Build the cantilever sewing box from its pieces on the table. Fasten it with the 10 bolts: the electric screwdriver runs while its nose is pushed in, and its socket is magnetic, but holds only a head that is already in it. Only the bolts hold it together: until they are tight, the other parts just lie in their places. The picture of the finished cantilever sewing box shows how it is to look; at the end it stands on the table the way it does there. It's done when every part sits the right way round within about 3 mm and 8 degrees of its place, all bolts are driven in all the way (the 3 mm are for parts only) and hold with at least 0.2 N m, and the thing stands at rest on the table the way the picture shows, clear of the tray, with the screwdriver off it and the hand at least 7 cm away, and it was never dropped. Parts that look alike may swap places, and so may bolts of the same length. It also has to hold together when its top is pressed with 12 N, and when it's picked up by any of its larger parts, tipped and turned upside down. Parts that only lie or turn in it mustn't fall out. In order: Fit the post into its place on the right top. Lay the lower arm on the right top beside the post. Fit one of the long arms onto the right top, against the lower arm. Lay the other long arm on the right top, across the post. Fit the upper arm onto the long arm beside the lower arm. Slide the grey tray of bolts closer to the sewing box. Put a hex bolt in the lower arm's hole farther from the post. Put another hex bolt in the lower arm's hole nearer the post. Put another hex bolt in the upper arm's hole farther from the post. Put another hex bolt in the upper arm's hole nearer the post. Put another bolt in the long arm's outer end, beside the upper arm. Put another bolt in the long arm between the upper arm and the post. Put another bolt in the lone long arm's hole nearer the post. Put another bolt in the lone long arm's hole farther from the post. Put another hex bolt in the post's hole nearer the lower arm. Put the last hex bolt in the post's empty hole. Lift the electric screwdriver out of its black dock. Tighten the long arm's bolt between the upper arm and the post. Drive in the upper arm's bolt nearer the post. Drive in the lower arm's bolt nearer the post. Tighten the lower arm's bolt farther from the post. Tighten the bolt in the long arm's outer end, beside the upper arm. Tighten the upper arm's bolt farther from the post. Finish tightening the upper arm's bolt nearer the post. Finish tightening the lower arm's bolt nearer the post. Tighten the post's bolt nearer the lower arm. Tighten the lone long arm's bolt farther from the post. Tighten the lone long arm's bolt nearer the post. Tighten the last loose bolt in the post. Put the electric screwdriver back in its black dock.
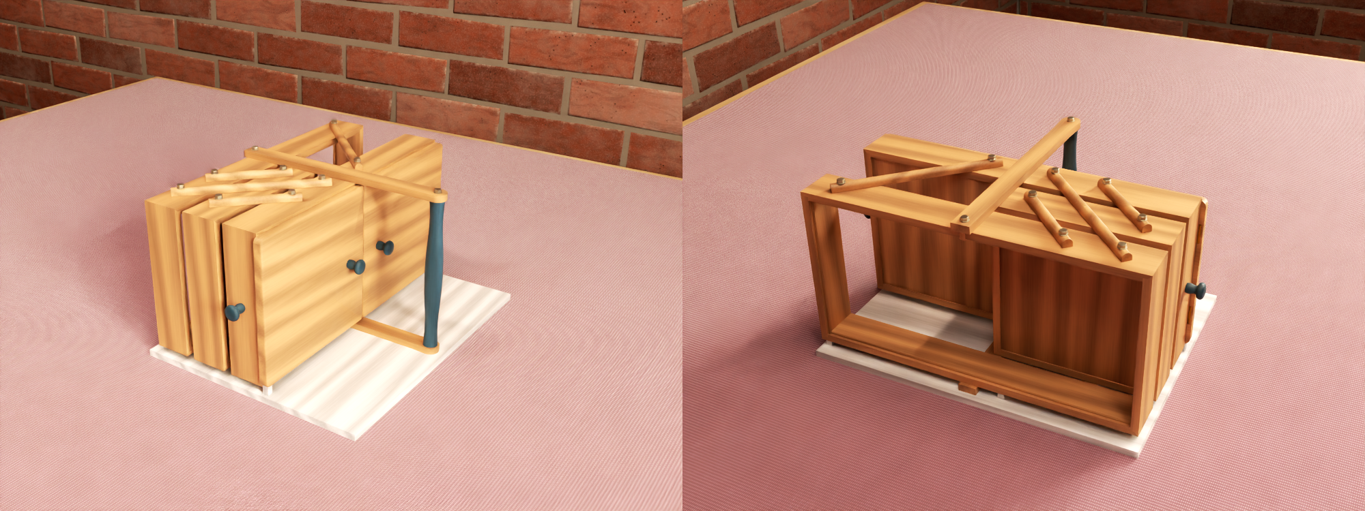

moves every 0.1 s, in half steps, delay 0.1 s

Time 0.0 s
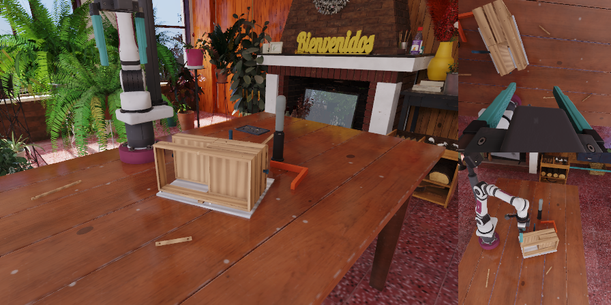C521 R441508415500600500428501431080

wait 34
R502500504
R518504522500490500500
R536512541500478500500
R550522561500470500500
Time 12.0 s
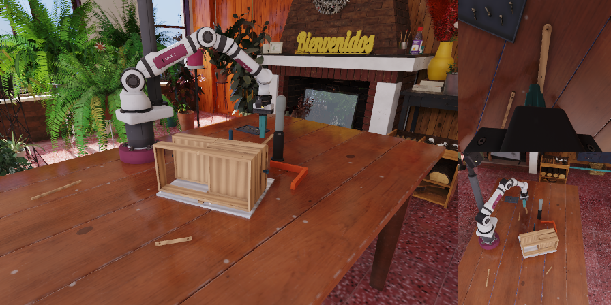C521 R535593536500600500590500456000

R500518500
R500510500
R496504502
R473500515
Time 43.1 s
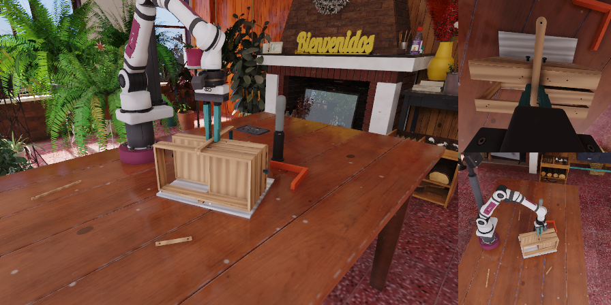C521 R489559427499600500591501458014

hold
hold
hold
R500504500
hold
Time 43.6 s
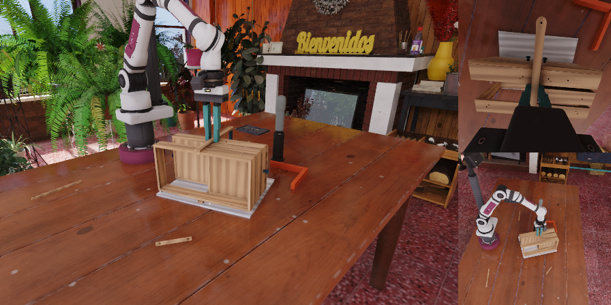C521 R489559427499600500591501458014

hold
R503502499501498498500
hold
R502502501
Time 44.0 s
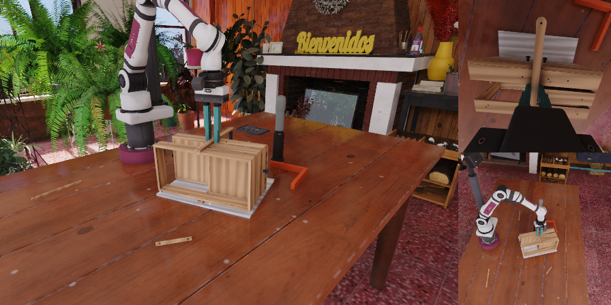C521 R489559427499600500591501459014

R500502500
R501502498
hold
R500504500500502500500
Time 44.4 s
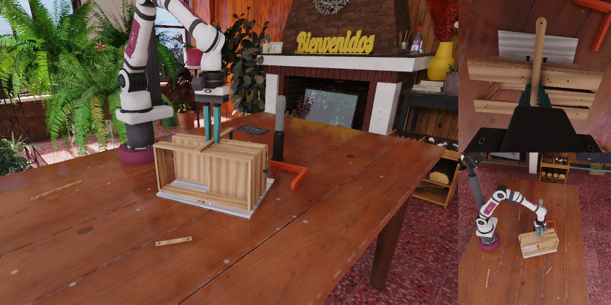C521 R489559427499600500591501459014

hold
hold
R502502501
hold
R502504501
R502504501501500498500
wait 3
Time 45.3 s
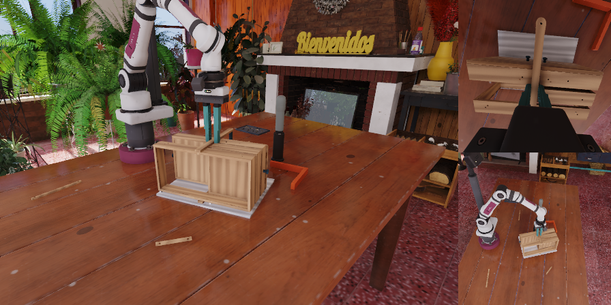C521 R489560427499600499591501459014

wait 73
R500504500500500500515
R500504500500500500508
hold
hold
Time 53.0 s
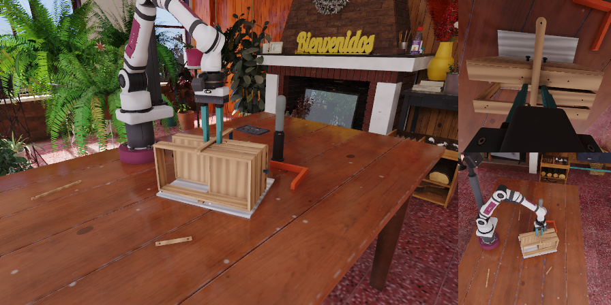C521 R489560427499600499591500459023

R500498500500500500508
R500488500
R500474500
R500466500
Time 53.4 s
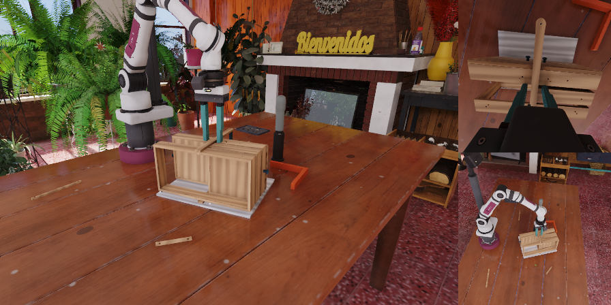C521 R489558427499600499591500459030

R500468500
R500482500
R500494500
hold
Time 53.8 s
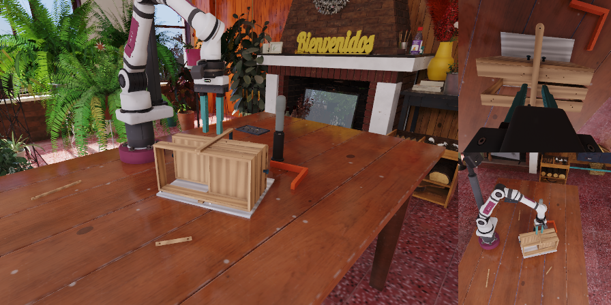C521 R489553427499600499591500459030

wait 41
R499492497
R498466492500504500500
R495446481502510497500
R489448462506518494500
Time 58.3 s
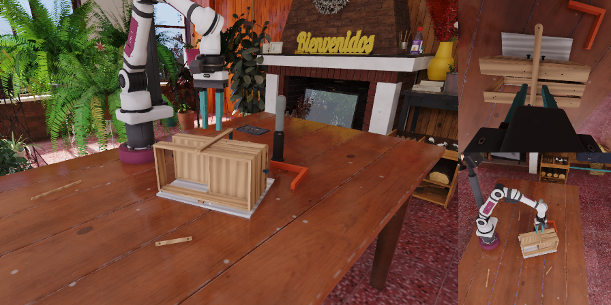C521 R488549426500600499590500457030

R483466444508526493504
R478488434509530492500
R476506429508532491500
R477520427508534491500
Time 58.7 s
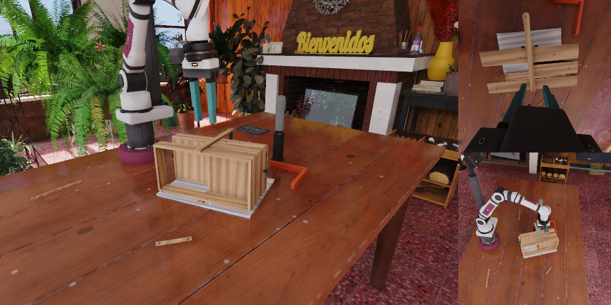C521 R485543415506600505581498441034

R478530425508534491500
R478540425507534488500
R478548425506534490500
R477554427506534490500
